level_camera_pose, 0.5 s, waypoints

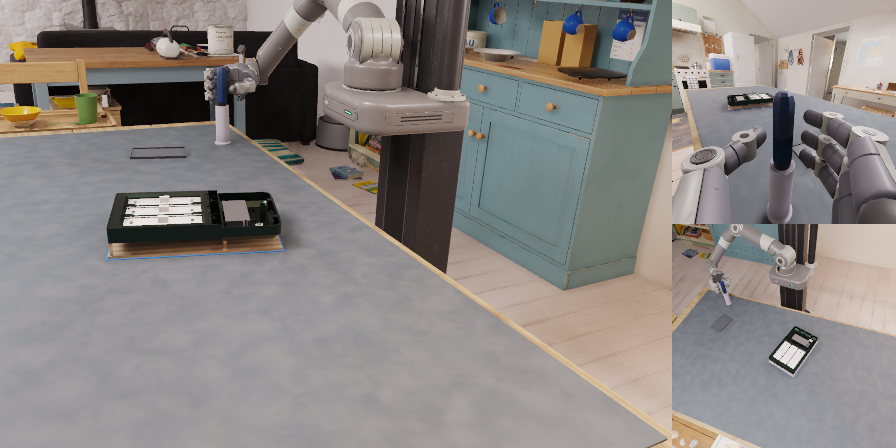R -313 327 1833, -24 4 -97, -97 0 24, 46, tips 0 -36 176, 30 34 178, 0 33 178, -30 34 178. Base. Camera 490, 2 37 93, 100 -5 0
R422582708476504403403500524046t500500500i500500500m500500500r500500500 B500500500

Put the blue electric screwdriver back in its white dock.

R426578726476504403403500524046r500500501
